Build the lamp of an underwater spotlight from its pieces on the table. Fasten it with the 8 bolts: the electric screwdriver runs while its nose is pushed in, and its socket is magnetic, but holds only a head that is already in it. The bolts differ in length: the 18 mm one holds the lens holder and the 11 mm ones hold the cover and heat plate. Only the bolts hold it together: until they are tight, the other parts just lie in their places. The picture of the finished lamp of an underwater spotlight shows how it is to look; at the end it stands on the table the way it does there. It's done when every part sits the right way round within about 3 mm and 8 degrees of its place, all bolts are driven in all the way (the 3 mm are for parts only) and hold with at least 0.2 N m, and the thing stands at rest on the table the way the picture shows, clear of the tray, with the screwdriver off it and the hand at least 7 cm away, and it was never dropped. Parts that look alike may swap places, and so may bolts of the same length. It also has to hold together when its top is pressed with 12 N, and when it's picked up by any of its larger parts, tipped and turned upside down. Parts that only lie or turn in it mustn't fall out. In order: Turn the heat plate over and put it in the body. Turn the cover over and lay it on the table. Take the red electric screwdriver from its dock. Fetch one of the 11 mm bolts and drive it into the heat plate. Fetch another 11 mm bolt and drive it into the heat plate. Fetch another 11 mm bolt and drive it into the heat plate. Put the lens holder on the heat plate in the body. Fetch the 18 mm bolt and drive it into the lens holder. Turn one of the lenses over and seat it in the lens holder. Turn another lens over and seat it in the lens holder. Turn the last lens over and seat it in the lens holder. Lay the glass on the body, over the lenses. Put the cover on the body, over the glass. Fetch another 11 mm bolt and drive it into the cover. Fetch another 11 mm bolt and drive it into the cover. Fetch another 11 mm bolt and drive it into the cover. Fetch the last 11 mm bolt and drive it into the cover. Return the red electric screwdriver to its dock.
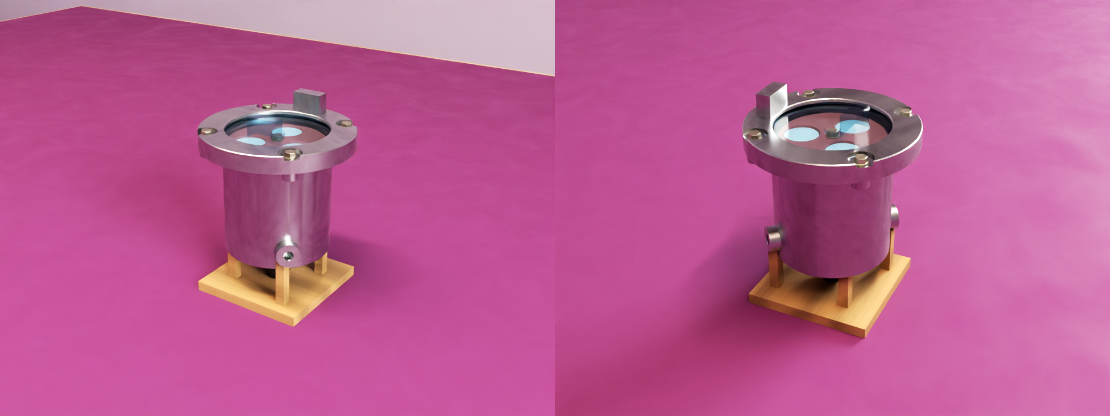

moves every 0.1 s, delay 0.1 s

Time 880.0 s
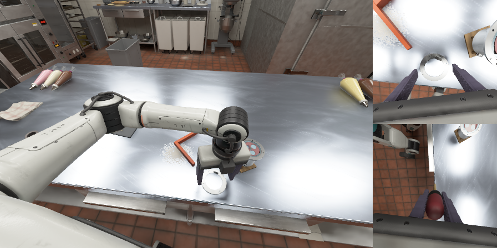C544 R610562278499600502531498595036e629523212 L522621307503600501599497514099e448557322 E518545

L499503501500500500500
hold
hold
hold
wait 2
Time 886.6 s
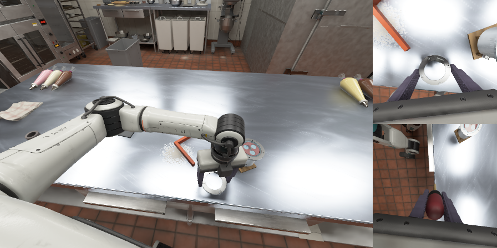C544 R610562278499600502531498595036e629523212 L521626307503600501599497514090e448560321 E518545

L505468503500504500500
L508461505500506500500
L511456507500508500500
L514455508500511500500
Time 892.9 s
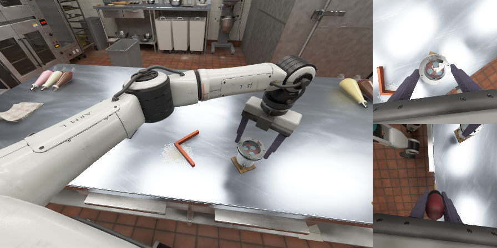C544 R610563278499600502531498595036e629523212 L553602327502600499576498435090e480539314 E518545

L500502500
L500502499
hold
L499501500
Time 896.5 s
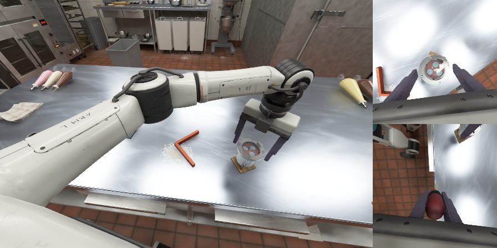C544 R610563278499600502531498595036e629523212 L553603326503600499576498435097e479540314 E518545

hold
hold
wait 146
R498498501 L500498500
R493496504 L500493500
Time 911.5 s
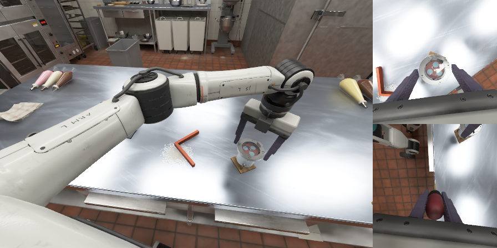C544 R610563278499600502531498595036e629523212 L553603326503600499576498435094e479540314 E518545

R486492509500501500500 L497487501500499500460
R475488517500502500500 L486485505500496500460
R467485524500503500500 L474486510500493500460
R462485527500503500500 L464488514500490500500
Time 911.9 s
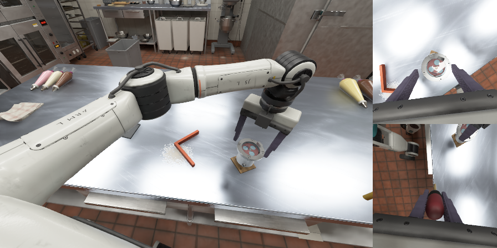C544 R603560283499600502532498595036e628520218 L550599327503600500578498437094e477538316 E518545

R460487527500503500500 L458490516499488500500
R458490527501503500500e483481536 L455493517499487501460
R457491529501503500500 L455496517499487501460
R458493529500503500500 L455497517499487500460
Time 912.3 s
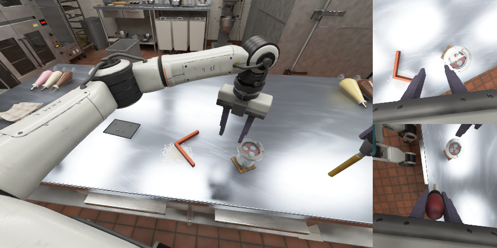C544 R586555295500600502537499593036e622512235 L533594334503600500588497452054e460537323 E518545

R459495529500503500500 L454498518499487500460
R459498528501503500500 L454498518499487501460
R460501528501503501500e472490531 L454498517500487501471
R461504529501503501500 L455498518500487501500
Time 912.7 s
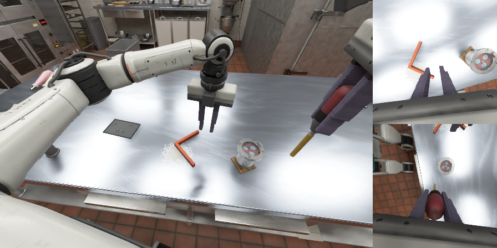C544 R567553307500600501541499591036e611507252 L513593342504600500596497471016e441538326 E518545

R461506530501503500500 L455499518500487500500
R460510530501503500500 L455500518499487500500
R460512529501502500500 L455501518499487501500
R463515526501502500500 L456502518500487501500
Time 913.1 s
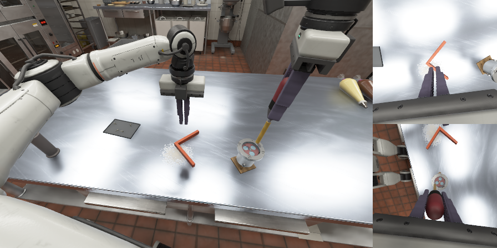C544 R549556321500600501546499589036e596505266 L492592350504600501600496491007e423538324 E518545

R468515522 L455504518500488500500
R476512516501501500500 L455507519500488500500
R485508510 L456509520500488501500
R494504505 L458512519500489501500
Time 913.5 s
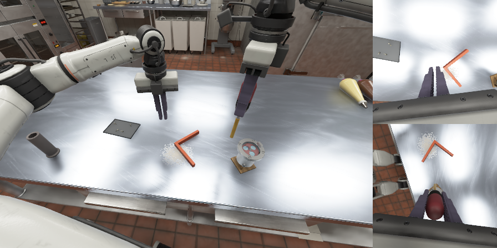C544 R535563330500600501548499588036e583508276 L472595358504600501599496510007e409540320 E518545

L458515517500489500500
L458518517500489500500
L459520517500490500500
L461524516500491501500
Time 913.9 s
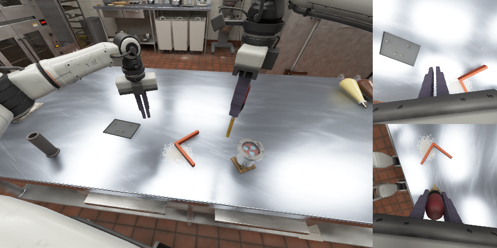C544 R534564332500600502548498588036e582508277 L453601367503600501596497528007e400542315 E518545

L464527515500492501500
L469528512500493500500
L473527510501494500500
L477524508501495501500
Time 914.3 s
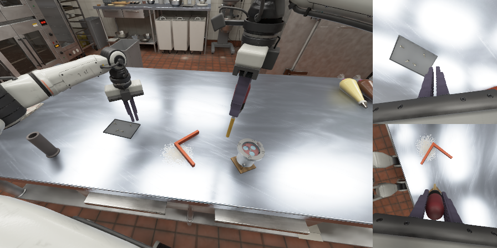C544 R534564332500600502548498588036e582508276 L437613373503600500592497539007e395545312 E518545

L483521506500496500500
L491517503500498500500
R499499500 L497511501
hold
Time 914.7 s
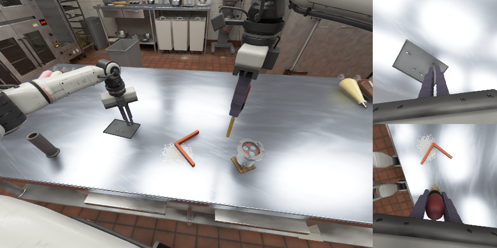C544 R534564332500600502548498588036e582508276 L430622376503600500589497545007e395548311 E518545

L500501500
hold
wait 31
L500501500
L500503499
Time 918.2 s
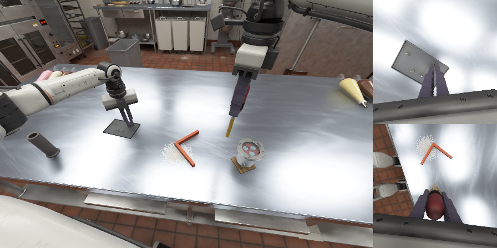C544 R533564332500600502548498588036e581508277 L430624376502600501589497545007e395549311 E518545

L500505499
L499505500
L499505500
L499504499
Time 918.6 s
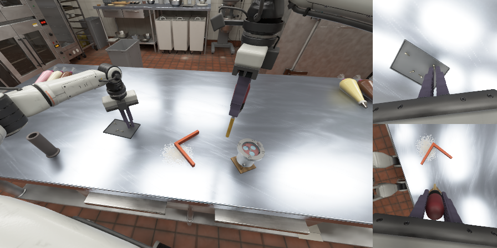C544 R533564332500600502548498588036e581508277 L429625376503600501589497545007e395549311 E518545

L499503500
L500501500
L500501500
hold
L500501500500500500493
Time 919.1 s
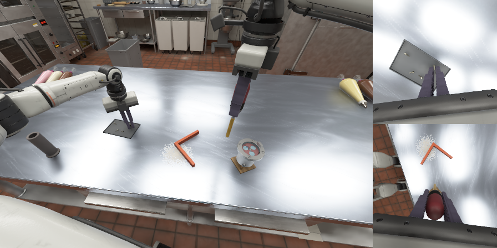C544 R533564332500600502548498588036e581508277 L429626376502600501589497545007e395550311 E518545

hold
hold
hold
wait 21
L500497500
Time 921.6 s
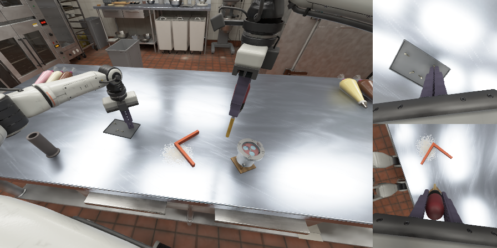C544 R533564332500600502548498588036e581508277 L429626376502600501589497545002e395550311 E518545

L500491499
L506486498499504497500
L514486495498511493500
L523489491498517489500
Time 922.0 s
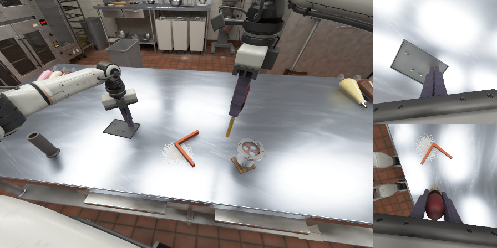C544 R533564332500600502548498588036e581508277 L431622375506600500591495540002e394549311 E518545

L530492488498522485500
L532493487499525483500
L532493487501525482500
L532494487502524481500
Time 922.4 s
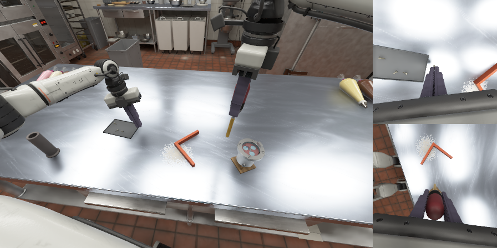C544 R533564332500600502548498588036e581508277 L444619370526596492596474507002e393549310 E518545

L533494486504524481500
L534494486506524481500
L534494487507523481500
L534495487507522480500
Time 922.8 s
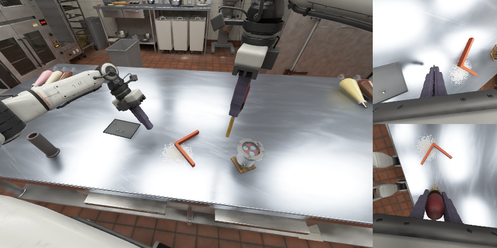C544 R533564332500600502548498588036e581508277 L459616364548586485581449471002e392553308 E518545

L533495486509521480500
L534494485511520479500
L535494485512520479500
L536495485513519479500e504513498
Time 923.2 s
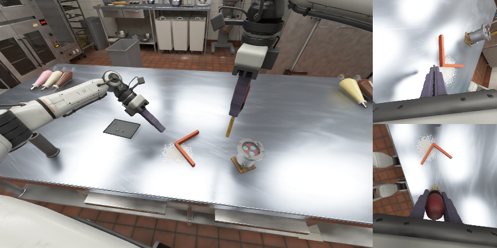C544 R533564332500600502548498588036e581508277 L475614358567571477548436440002e393558307 E518545

L537496484514517479500
L538496483515516479500
L538495483517515478500
L538495484518513478500
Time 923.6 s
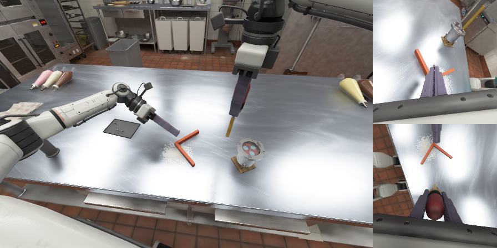C544 R533564332500600502548498588036e581508277 L492612351580553472509443419002e396565306 E518545

L539496483518512479500
L541497482519511479500
L544498481519510479500
L543499482518508481500
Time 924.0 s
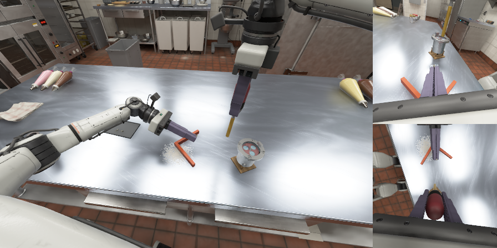C544 R533564332500600502548498588036e581508277 L510610343589533468478470407002e402575304 E518545

L539501485516505484500
L533502488512503489500
L527503489507502493500
L521503492504501496500
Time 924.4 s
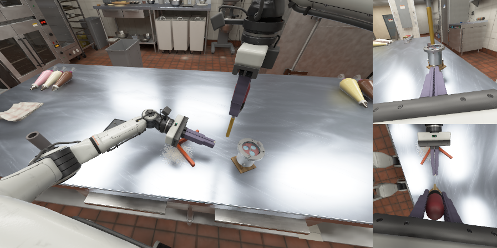C544 R533564332500600502548498588036e581508277 L527610336592521467467496406002e412585302 E518545

L515502495
L510502496
L508501497
L505501498
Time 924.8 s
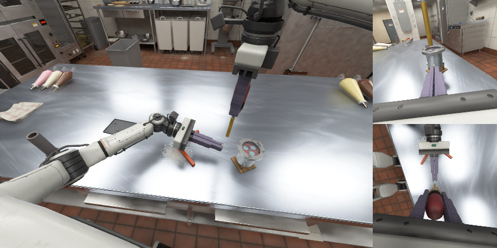C544 R533564332500600502548498588036e581508277 L533611334592519467466499406002e416588302 E518545

hold
hold
hold
L500500500
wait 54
R500500499
R500505499
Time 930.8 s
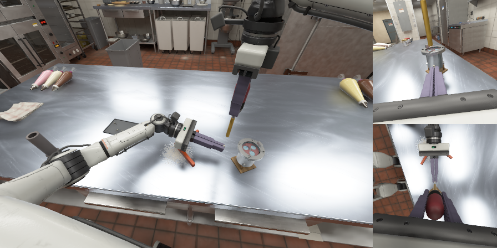C544 R533564332500600502548498588036e581508277 L534611334592519467466499406002e417588302 E518545

R500512500
R500520501
R500524501e503508502
R500521500
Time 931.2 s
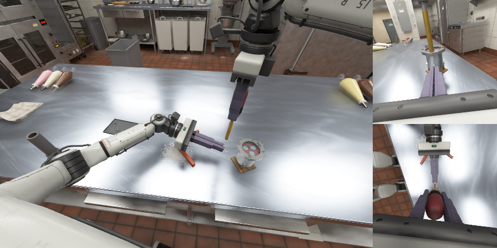C544 R533569332500600502548498588036e582511277 L534611334592519467466499406002e417588302 E518545

R499514500
R499509500
R500505500 L500499500
R500502500
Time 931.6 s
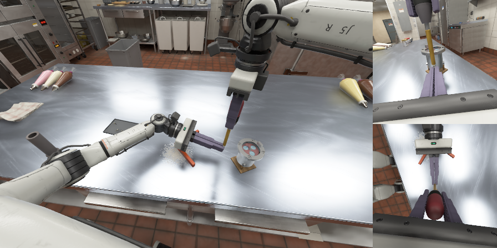C544 R533577332500600502548498588036e583513278 L534611334592519467466499406002e417588302 E518545

R500501499
hold
hold
hold
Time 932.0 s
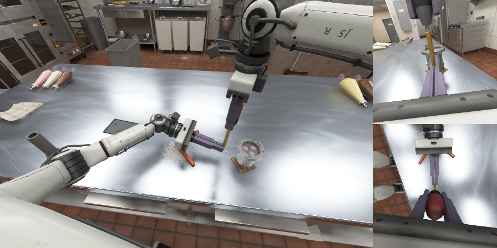C544 R533578332500600502548498588036e584514278 L534611334592520467466499406002e417588302 E518545

hold
hold
hold
R500500500
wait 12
R502501500
R503502500
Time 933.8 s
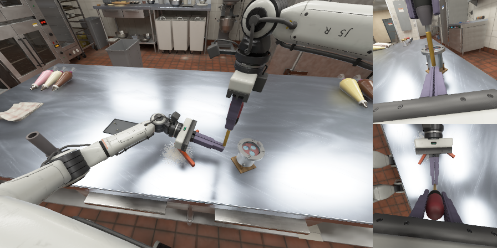C544 R533577332500600502548498588036e583514278 L534611334592520467466499406002e417588302 E518545

hold
R501501500500498500500
R499500500500489499500
R498500500500481499500
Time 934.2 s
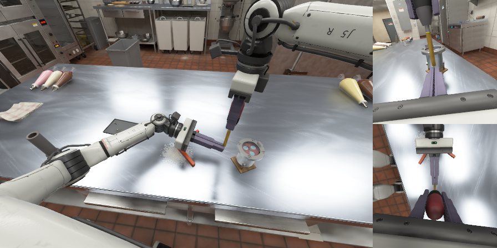C544 R534578332499600502545499590036e584514277 L534611334592520467466499406002e417588302 E518545

R498501499500478500500
R500501499500480500500
R500501500500488500500
R500500500
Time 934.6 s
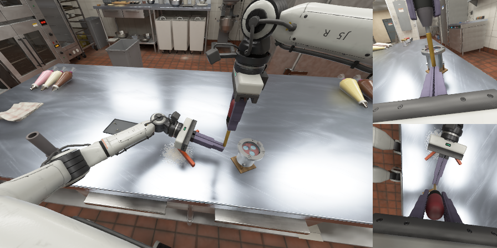C544 R534578332500600502516498599036e584515278 L534611334592520467466499406002e417588302 E518545

hold
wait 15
R500499500
R500498500
hold
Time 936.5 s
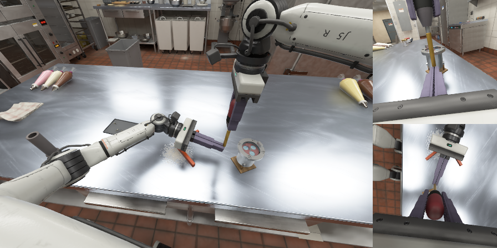C544 R534578332499600502515498599036e584515278 L534611334592519467466499406002e417588302 E518545

R500498499
hold
hold
hold
R500499500499500500500
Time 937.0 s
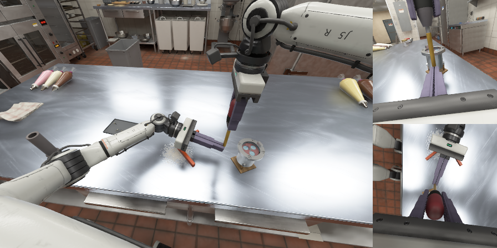C544 R534578332499600502515498599036e584515278 L534611334592519467466499406002e417588302 E518545

hold
hold
hold
hold
hold
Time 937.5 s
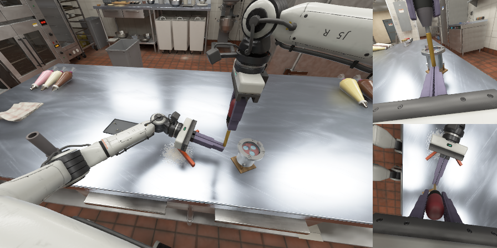C544 R534578332499600502515498599036e584515278 L534611334592519467466499406002e417588302 E518545

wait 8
L500501500500500500540
L500501500500500500540
L500501500500500501540
L500501500500500501540
L500499500500500500540
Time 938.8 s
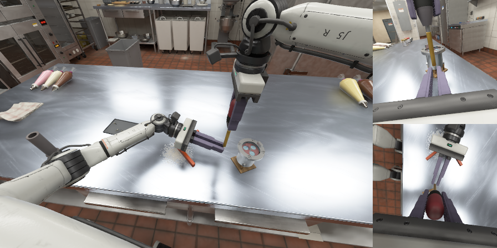C544 R534578332499600501515499599036e584515278 L534611334592520466466499406023e417588302 E518545

L500499500500500500540
L500499499500500500540
L500500499500500500540
L500500500500500500540
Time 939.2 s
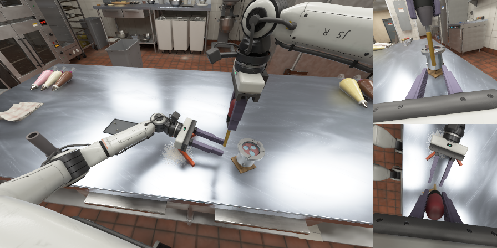C544 R534578332499600501515499599036e584515278 L534611334592520466466499406042e417588302 E518545

L500500500500500500540
L500499500500500500540
L500500500500500500540
L500500500500500500540
